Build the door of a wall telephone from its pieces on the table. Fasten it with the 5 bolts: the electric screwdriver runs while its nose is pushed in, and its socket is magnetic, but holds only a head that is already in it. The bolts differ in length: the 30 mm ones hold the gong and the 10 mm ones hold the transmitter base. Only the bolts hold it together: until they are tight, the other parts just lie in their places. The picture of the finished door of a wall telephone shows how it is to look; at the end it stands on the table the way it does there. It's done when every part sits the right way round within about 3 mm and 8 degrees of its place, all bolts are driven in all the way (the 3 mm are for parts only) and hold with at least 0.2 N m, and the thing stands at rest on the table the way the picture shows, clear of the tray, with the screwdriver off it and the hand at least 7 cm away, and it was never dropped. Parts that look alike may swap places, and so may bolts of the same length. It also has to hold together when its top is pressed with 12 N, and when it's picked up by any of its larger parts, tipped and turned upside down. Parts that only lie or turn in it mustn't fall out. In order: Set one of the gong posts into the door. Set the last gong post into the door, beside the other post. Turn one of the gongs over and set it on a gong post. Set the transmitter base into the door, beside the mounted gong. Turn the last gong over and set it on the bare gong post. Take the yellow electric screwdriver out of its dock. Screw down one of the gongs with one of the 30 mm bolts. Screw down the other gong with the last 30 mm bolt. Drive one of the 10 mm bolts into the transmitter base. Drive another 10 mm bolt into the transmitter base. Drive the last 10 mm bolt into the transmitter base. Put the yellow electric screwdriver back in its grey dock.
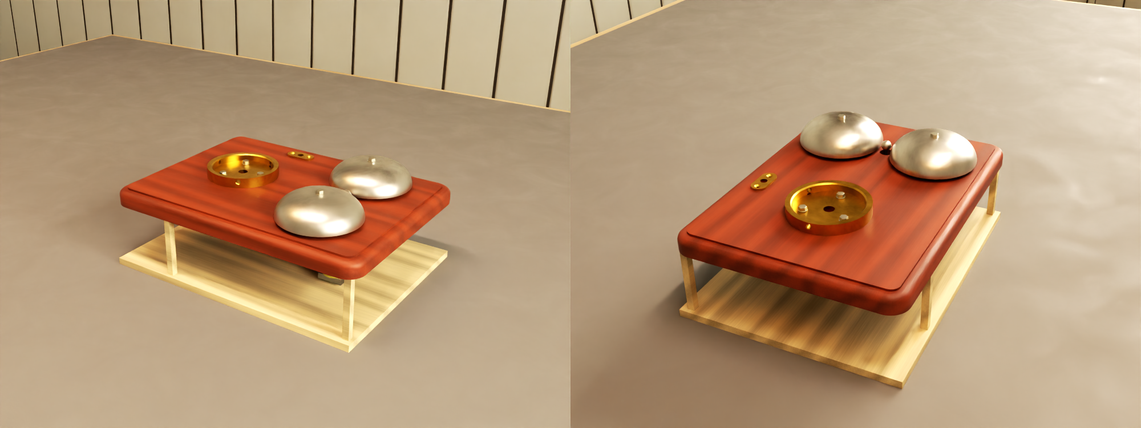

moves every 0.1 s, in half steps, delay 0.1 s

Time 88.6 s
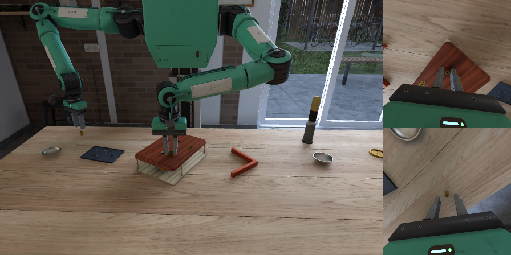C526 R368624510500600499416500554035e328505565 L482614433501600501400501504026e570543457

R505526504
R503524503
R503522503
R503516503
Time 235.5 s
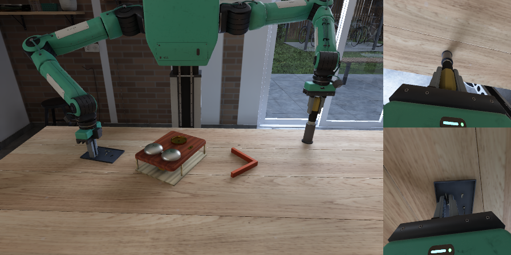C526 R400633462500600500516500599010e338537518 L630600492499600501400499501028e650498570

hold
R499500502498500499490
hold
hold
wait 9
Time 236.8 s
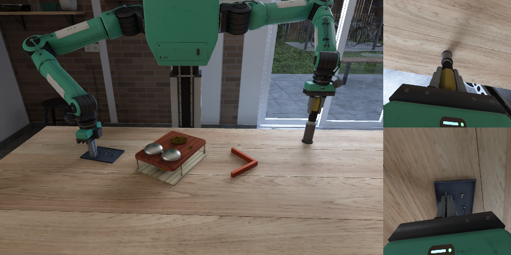C526 R400633462500600499516501599002e338537519 L630600492499600501400499501028e650498570

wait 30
R498492501 L499484502
R498478501 L499460502
R499476502500500492500 L498430501
R501484502500498481500 L497404503
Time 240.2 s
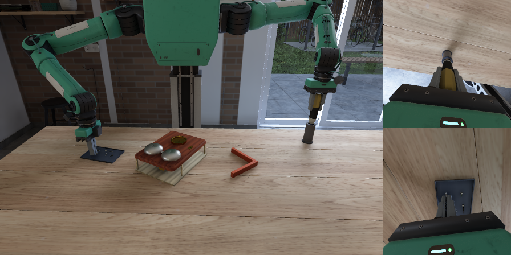C526 R400631462500600499516501599002e338536519 L630594492499600501400499501028e649498572

R504490501497496474500 L493394502e489496536
R504492501496496472500 L492394500
R504492501498498472500 L469418486501498502500
R504492501498498472500 L430454470502494507500
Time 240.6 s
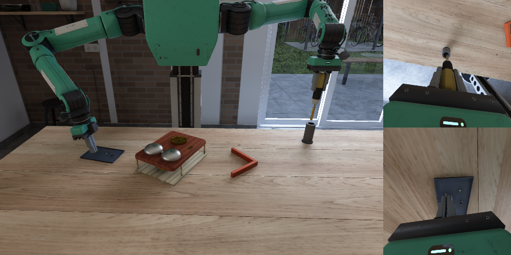C526 R400629462519598498513499599002e335533524 L628572491499600501400499501028e647496580

R506492502498496472500 L408482457501494509500
R504492501496496472500 L403494456503494509500
R503490503496496472500 L402496458503492511500
R503490503497496474500 L402494459501492511500
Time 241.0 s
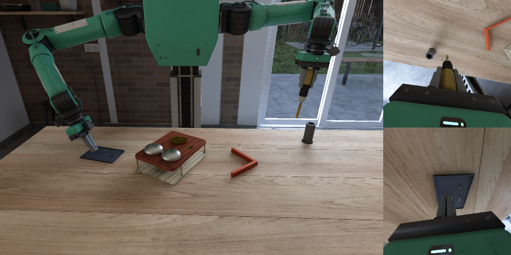C526 R402627462540592497510499599002e333531530 L609569482492600503400493496028e650500567

R505490504498498472500 L402492459501494509500
R505490506498498472500 L400496457501494509500
R503488503496496472500 L401498455503492511500
R503486503496496472500 L403496456503492511500
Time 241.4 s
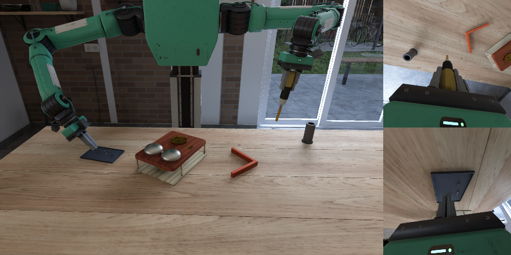C526 R403625463558582496508499600002e332531533 L587568472486599504401486490028e652507546

R503488505497496474500 L402496458501494509500e483530397
R501488502497498474500 L401498461501494509500
R499492502498498480500 L399498467503492511500e472524399
L396496472501492511500
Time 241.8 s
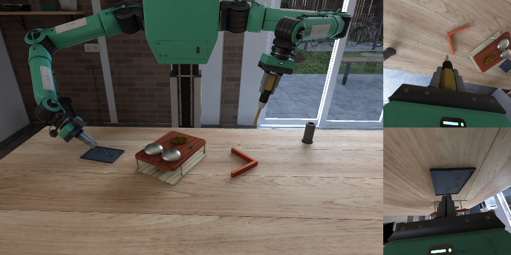C526 R403623463572569496506500600002e332532535 L565568463478597506403479484028e648514524

R501496502 L395492481501492509500
L395496489503492511500
L395498495503494511500
L396494499501494509500
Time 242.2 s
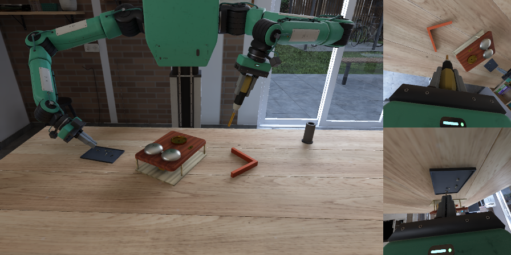C526 R403622463574568496505501600002e332533536 L541568459471596506406473478028e640520503

L400494518501492511500
L406494542503492511500
L413496559503492511500
L417498565503492511500e460518459
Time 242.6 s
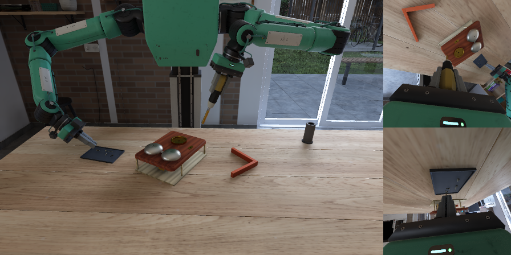C526 R403623463574568496505500600002e332533536 L519568465464593506410467472028e629525488

L413498545503492511500
L404496513503492511500
L398496492503494511500
L396494485503494509500
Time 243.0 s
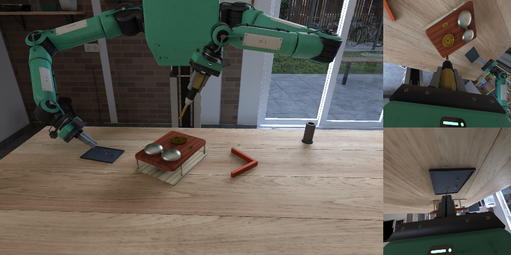C526 R403623463574568496505500600002e332533536 L496568471456590506415460465028e612531473

L398494486503492509500e413516444
L398496486501492511500
L400498486501492511500
L400498486503492511500
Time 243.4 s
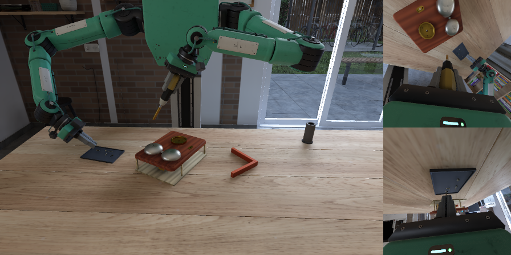C526 R403623463574568496505500600002e332533536 L472568468450586505420456459028e592536462

L400498484501494511500
L403496483501494511500e415512476
L407508482503492511500
L413530484503492511500
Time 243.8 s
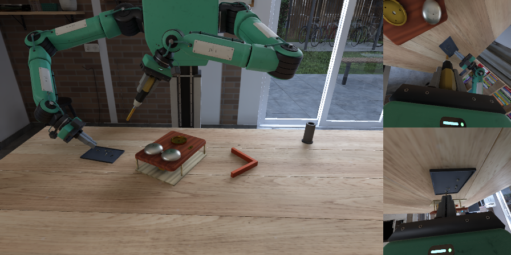C526 R403623463574568496505500600002e332533536 L452568465444583504425452455028e577539458

L424550487501492511500
L438562490500494508500e453542509
L452562494500496506500
L459554496
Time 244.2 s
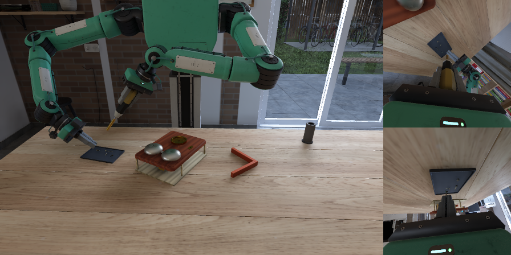C526 R403623463574567496505500600002e332533536 L434581462438579503431448450028e561549459

L465548498
L468544501
L479528502
L493510504
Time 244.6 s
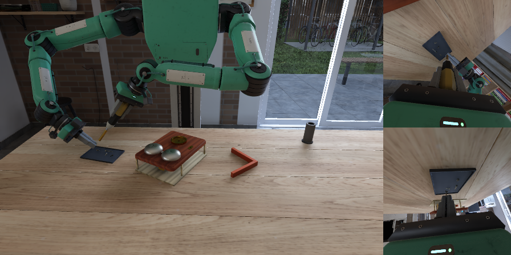C526 R403623463574567496505500600002e332533536 L427591462438579502431447450028e554555461

hold
R502496501
hold
hold
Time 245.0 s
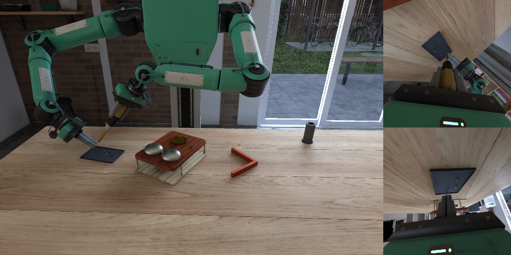C526 R403622463574568496505501600002e332533536 L427591462438579502431447450028e554555461

R501498502
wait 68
L501496502
L497498503
L493498504
L495500503
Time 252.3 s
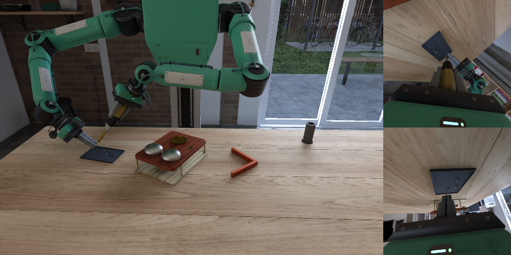C526 R403622463574568496505500600002e332533536 L426592462438579502431447450028e553555461

L498502501
L499502502
L499502502
L499502502
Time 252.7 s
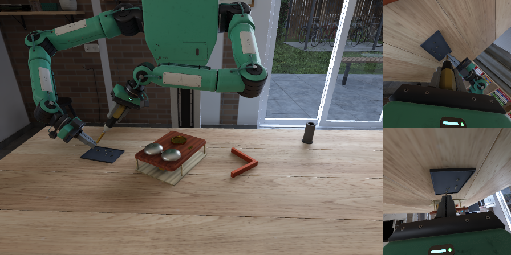C526 R403622463574567496505500600002e332533536 L425592462438579502431447450028e552556462

L499500504
L499500504
hold
hold
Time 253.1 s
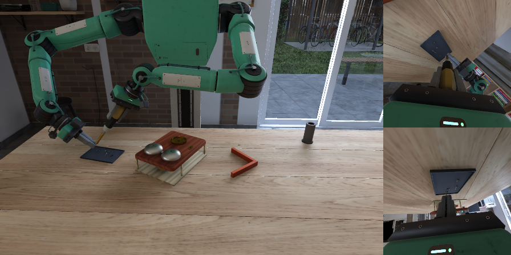C526 R402623463573568496505500600002e332533536 L424593462438579502431447450028e552556462

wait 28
L499500502
L497504503e492496498
L495508503
L493508504
L495508503
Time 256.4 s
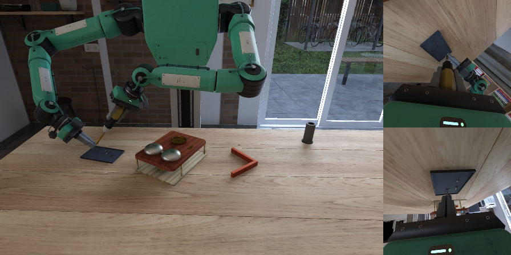C526 R402623463573568496505500600002e332533536 L424594462438578502431447450028e551555461

L497506503
L501500502
L505494504
L508490502
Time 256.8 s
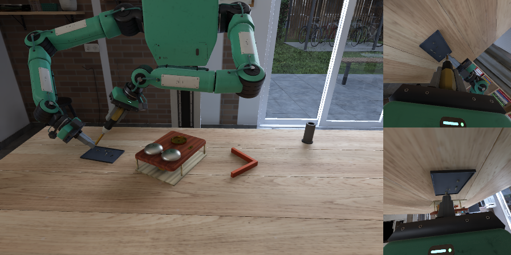C526 R402623463573568496505500600000e332533536 L423594462438579502431447450028e551556462

hold
hold
hold
hold
hold
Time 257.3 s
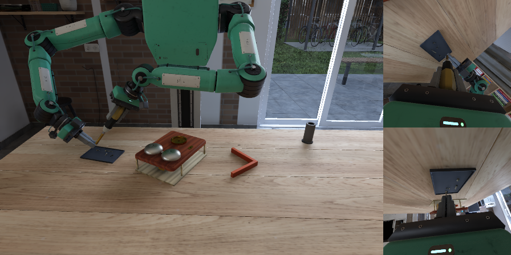C526 R403622463574567496505500600002e332533536 L424594462438579502431447450028e551555461

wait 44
R503498503500500500515
R503498503500500500508
R502498501
hold
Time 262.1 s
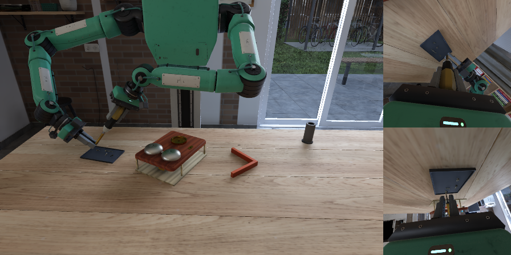C526 R403622463574567496505500600010e332533536 L424594463438579502431447450028e551555461

R499496502 L504494501
R493488504499504502500 L512484502
R489482503501510504500 L523472499500500500500
R494488500503522509500 L537458495497502495500
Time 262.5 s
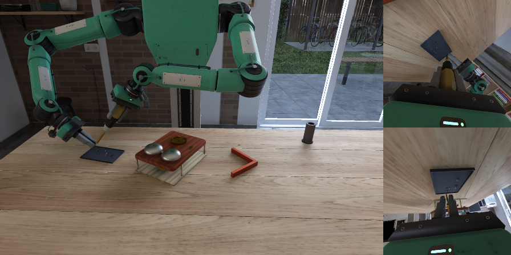C526 R401621463573568494509500600010e331531538 L426591462438579502431447450028e554554461

R498496499507530512500 L548450487497506489500
R500500500506532514500 L555448479497510482500
R500502500506532514500 L559448472496512478500e516432474
R502500499507534512500 L559448470494512477500
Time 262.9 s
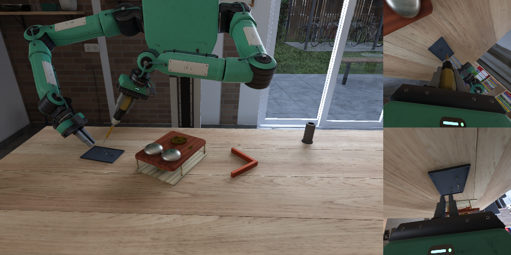C526 R400621462564575483529498596010e330528540 L436582458447585504423454455028e557547457

R502500501506534514500 L561448471494512477500
R503502503506532514500 L563450471496512478500
R503502503506532514500 L564454469497512476500
R503500503508534515500 L565458465495512475500
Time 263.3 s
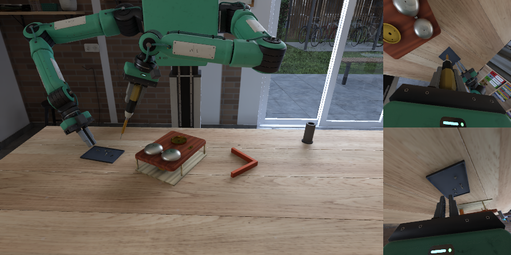C526 R401622462550582472552497585010e329525542 L449572451463593505412467464028e562533453

R501500502507534512500e501498490 L567462464495512475500e515444492
R501500502507534512500 L572470461495512475500
R503500503506534514500 L575476460494512477500
R505500504507534511500 L577484459494512477500
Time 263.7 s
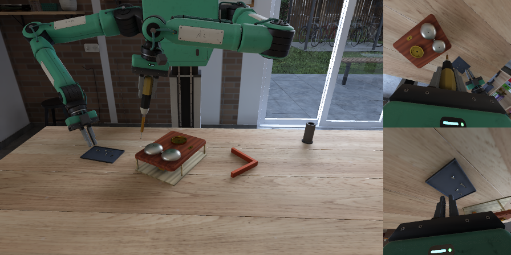C526 R401622463534588466572499569010e329524540 L464565443481598504405483474028e566521451

R504498501506536506500 L577490459496512478500
R502498501507536504500 L567500464496510478500
R503500503508536502500 L552512472497508482500e510484501
R505500506508536502500 L530522484497504491500
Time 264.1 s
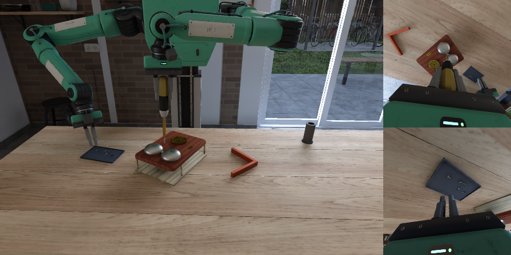C526 R402622463521591464588499548010e330527539 L479564434498600502402498482028e571516452

R504500507508536502500 L514522494
R505500506508536502500 L506514500
R505500506510536503500
R505498506510534503500
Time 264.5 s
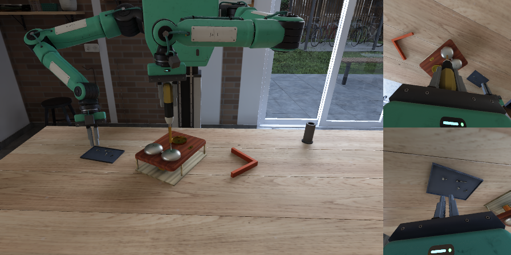C526 R402623464508594466598498518010e332532535 L481569432500600501401501483028e573516452

R506498508508534502500
R506500508507536504500
R506500506507536504500
R506500506508534500500
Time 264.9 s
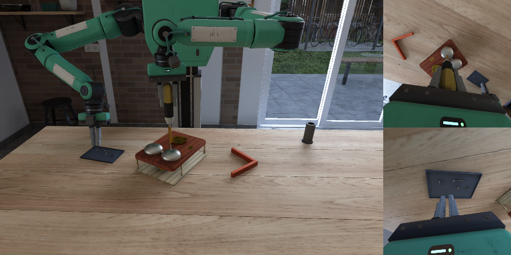C526 R403623465499596470600499494010e333536533 L481569432500600501401501483028e573516452

R506500506507534498500
R506498506505536497500e510512482
R508500507505536497500
R508500507505536497500 L503496503
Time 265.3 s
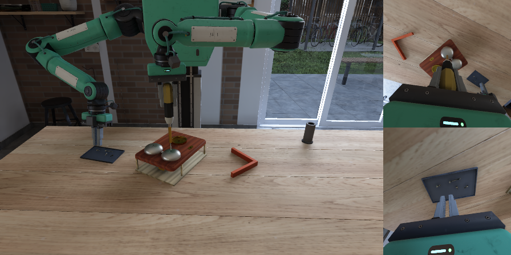C526 R404623466493597476595498468010e335539529 L481568432500600501401501483028e573516452

R508500507507536498500
R508498507507534498500
R506498506505534497500
R506498506506536495500
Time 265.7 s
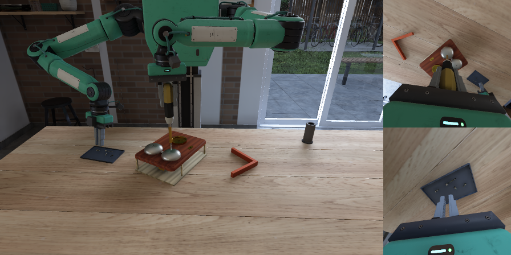C526 R406624467490598483582498443010e337543527 L482568432500600501401501483028e573516452

R508498507506536495500
R508500509507534498500
R508500509507534498500
R509498505504536495500
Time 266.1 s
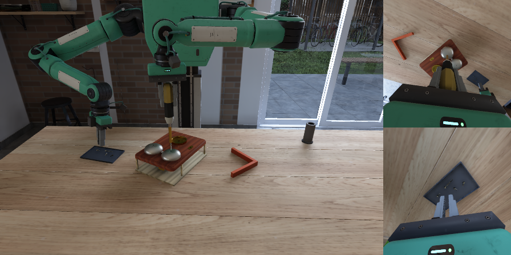C526 R407624468490599491564500423010e339545525 L482568432500600501401501483028e573516452

R509498505502536494500e506504494
R509498505501536496500
R509498505501536496500
R508500507502536494500
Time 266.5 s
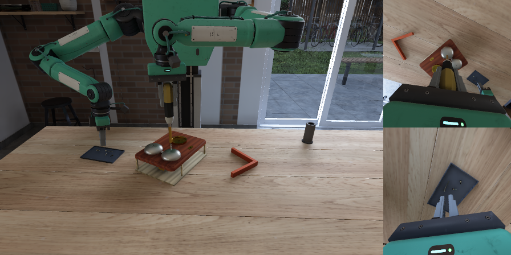C526 R409624468492600495540499408010e340547524 L482568432500600501401501483028e573516452

R509500505502534494500
R509498505500534494500
R511500505500536494500
R509502505502536494500
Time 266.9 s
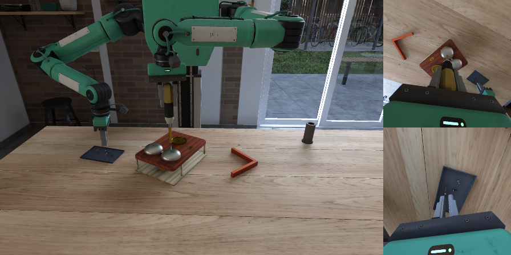C526 R410624469496600498510498401010e340549526 L482568432500600501401501483028e573516452

R509500505502536494500
R508502507502534494500
R507506504501530496500
R505520504501518498500
